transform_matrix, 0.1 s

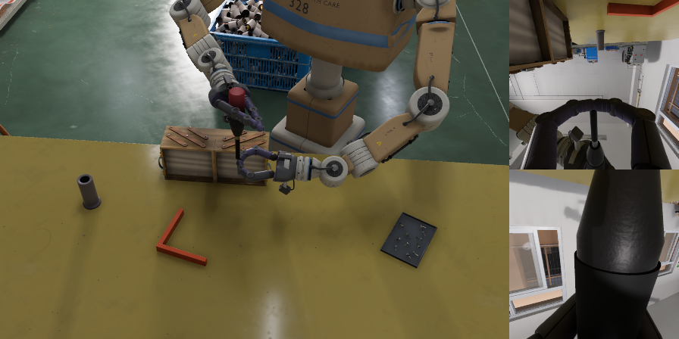R 612 104 1106, 61 79 0, -79 61 0, 0, tips 0 23 143, 0 30 158. L 565 48 936, 44 -90 0, 90 44 0, 0, tips 0 7 130, 0 -7 130. Base. Camera 1282 576 1781, -60 -39 -70, -56 83 1
right matrix: 0.002 -0.792 0.611 0.612 -0.002 0.611 0.792 0.104 -1.000 -0.003 0.000 1.106; gripper: 0.000; thumb: 0.000 0.023 0.143; index: 0.000 0.030 0.158
left matrix: -0.002 0.899 0.438 0.565 -0.003 0.438 -0.899 0.048 -1.000 -0.003 0.002 0.936; gripper: 0.000; thumb: 0.000 0.007 0.130; index: 0.000 -0.007 0.130
base: 0.000 0.000 0.000

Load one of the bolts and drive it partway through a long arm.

right matrix: 0.001 -0.797 0.604 0.612 -0.003 0.604 0.797 0.105 -1.000 -0.002 -0.001 1.105; thumb: 0.001 0.062 0.101; index: -0.001 -0.031 0.136
left thumb: 0.000 0.005 0.129; index: 0.000 -0.005 0.129
